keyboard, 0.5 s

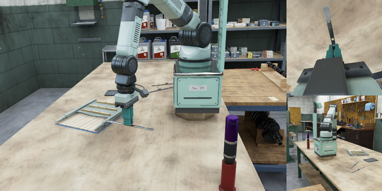R -78 427 918, 0 100 0, 47 0 88, 7. Camera 1284, -2 33 94, 100 5 0

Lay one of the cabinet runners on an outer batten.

> a44 r6 w104 x2
